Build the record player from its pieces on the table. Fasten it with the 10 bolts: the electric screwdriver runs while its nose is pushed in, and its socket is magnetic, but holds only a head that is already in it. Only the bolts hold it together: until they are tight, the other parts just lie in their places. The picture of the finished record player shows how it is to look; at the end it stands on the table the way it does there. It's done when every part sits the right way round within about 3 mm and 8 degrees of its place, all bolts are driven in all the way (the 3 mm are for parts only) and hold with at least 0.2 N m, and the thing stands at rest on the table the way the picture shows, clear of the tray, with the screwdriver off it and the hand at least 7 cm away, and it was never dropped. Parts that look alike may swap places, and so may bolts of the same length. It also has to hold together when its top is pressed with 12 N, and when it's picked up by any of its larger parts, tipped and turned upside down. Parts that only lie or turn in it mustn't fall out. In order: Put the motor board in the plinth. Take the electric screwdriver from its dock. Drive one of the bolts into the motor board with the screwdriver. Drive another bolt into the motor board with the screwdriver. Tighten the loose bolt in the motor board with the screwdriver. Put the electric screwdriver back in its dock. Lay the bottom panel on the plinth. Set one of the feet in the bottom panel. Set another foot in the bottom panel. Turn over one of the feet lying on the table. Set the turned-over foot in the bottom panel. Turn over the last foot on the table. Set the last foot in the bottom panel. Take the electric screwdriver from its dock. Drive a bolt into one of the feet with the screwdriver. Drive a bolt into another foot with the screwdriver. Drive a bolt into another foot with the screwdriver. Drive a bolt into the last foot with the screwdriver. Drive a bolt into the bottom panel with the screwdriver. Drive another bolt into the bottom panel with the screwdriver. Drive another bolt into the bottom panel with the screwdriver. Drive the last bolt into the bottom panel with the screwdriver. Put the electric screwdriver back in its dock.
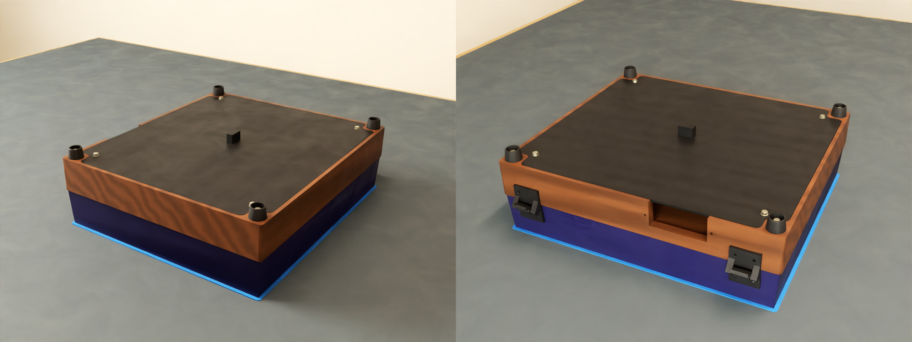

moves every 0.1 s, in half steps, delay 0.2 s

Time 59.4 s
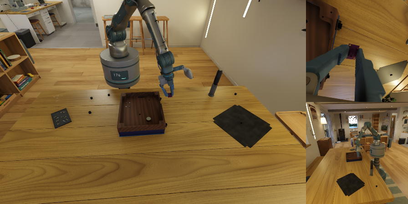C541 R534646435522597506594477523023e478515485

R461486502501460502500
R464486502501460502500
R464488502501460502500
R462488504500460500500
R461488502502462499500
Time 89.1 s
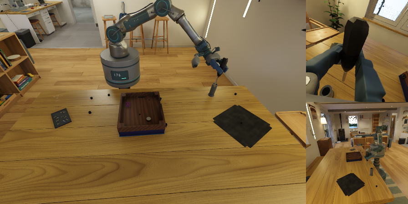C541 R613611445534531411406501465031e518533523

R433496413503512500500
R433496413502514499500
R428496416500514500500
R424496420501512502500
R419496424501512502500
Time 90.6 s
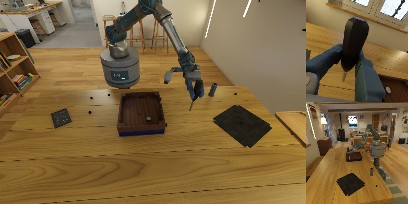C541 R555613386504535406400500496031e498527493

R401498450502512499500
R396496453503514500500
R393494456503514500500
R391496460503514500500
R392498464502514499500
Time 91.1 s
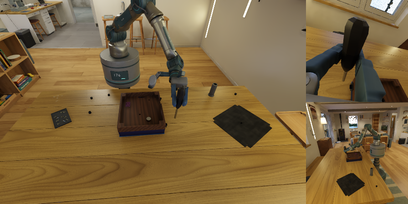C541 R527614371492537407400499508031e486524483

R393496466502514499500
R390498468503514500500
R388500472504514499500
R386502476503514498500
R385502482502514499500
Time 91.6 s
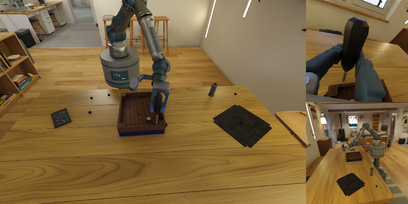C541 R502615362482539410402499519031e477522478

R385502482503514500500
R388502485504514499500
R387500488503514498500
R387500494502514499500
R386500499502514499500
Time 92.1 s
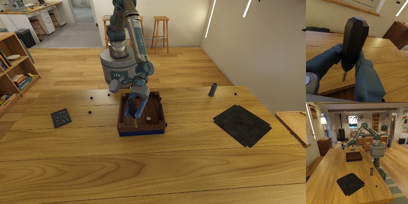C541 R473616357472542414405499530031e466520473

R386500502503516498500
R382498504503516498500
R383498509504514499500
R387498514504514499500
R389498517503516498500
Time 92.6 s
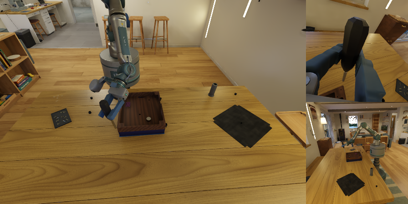C541 R441617357462545419410499543031e450517471

R387502521503516498500
R386502522502514499500
R385502525502514499500
R388504531503516498500
R392504537503516498500
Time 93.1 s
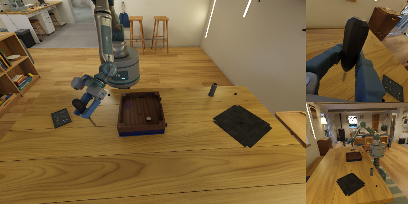C541 R415618360454547425415499552031e440515470

R397502543503516498500
R397500546503516498500
R398498548503516498500
R399500549503514498500
R405502553503514498500
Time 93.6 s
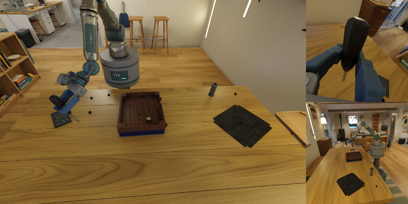C541 R384620371444551434424500564031e426512473

R405504557504516495500
R407504563502518496500
R407502566502516496500
R408502571503516498500
R407500569503516498500
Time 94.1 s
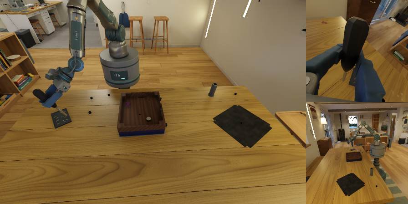C541 R360622386438554443433500574031e414510477

R415502570503516498500
R427502566502516496500
R444500555502512496500
R462500539502508499500
R480498523502504499500
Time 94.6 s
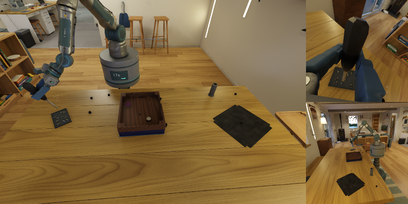C541 R339624402433558453442501582031e404508482

hold
R501494504500502500500
hold
hold
hold
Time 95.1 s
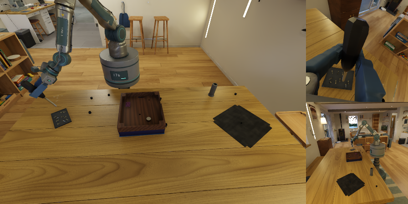C541 R336624405432558455444500583031e403508483

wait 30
R504496505497502500500
R504498509494506502500
R505500516492512506500
R504500522489518509500
R505504526486524511500
R509508528483528513500
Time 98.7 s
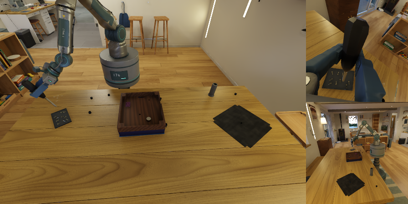C541 R336624406428555457449502586031e404509481

R515510529482528516500
R517508529483526518500
R520510530483524521500
R522512529481522522500
R527514525483522523500
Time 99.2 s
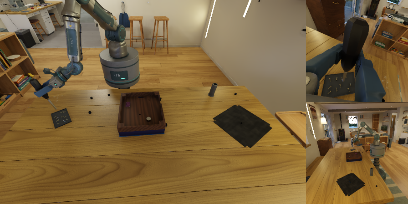C541 R339627413414539468470511595031e408517471

R527512522483520523500
R527512519483516523500
R523512517484512522500
R520510513491510517500
R514506509494506512500
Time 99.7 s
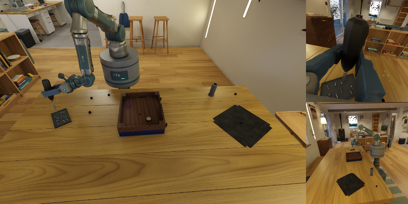C541 R345631419404516479482521596031e414532459

R509500506496502505500
hold
R501496502
hold
hold
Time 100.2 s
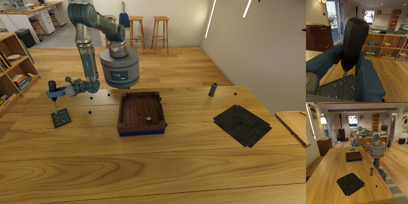C541 R347633420402508482484524596031e416536457

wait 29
R503498500
R503504498
R504512492498502501500
R504520489
R506522491
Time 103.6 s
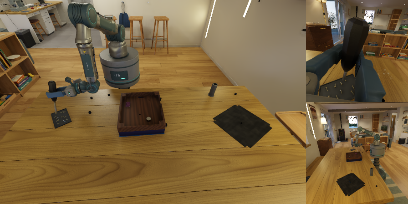C541 R347634419402508482484524596031e416538456

R505518494500500500500
R504512499
R503506500
R503502500
hold
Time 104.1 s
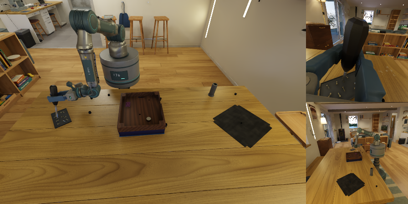C541 R348640417402507483485523596031e416544453

hold
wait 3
R501498504
hold
R499500506
R500500503
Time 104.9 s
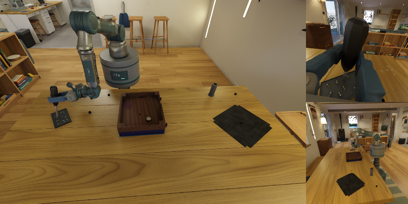C541 R348641417402508483485524596031e416544453

R501500502
R501500502
R502502503
R501496502
hold
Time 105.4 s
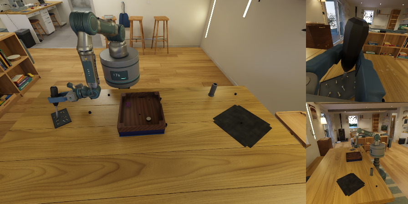C541 R348641417402507483485524596031e416545453

hold
R502496503
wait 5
R502498503502502499500
R504498505502506499500
R507498510502512499500
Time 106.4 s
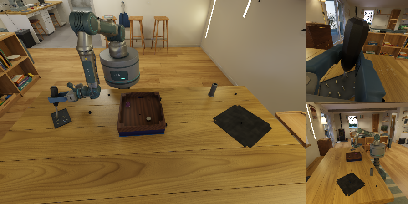C541 R348641417402507483485524596031e416545453

R511498514502520499500
R512498516502526499500
R512498519502530499500
R512498519502530499500
R511498517502532499500
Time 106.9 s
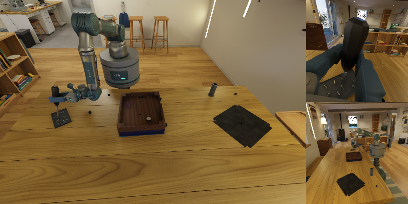C541 R350641419400508496498524597031e419546452

R510498513502532499500
R509498511500532500500
R506498511502532499500
R502496509503530498500
R494496505504530495500
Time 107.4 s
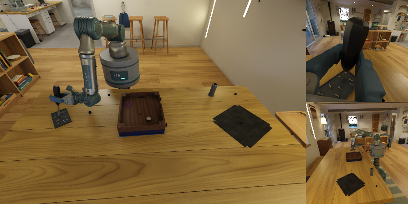C541 R352641423404508527528524593031e420552449

R488496501504528489500
R483496501505528486500
R478496501503526485500
R478498501503526485500
R476498501503526485500
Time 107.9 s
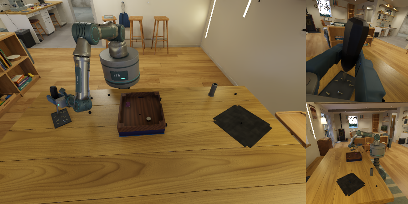C541 R350641423414514550551518584031e416557449

R475498504503526485500
R475498507503520488500
R478498507501514492500
R482498509500508497500
R486496508
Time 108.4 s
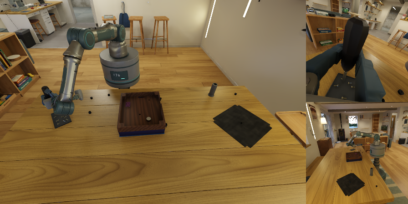C541 R344640423431524569572507569031e406564449

R489498506
R490496503
R490496500
R494496499
R497498500
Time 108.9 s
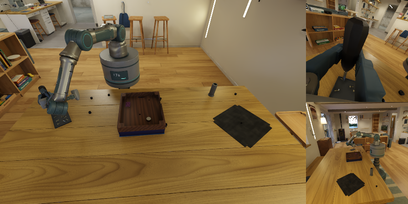C541 R340640424433524570574506568031e404565450

R498498501
hold
hold
hold
hold
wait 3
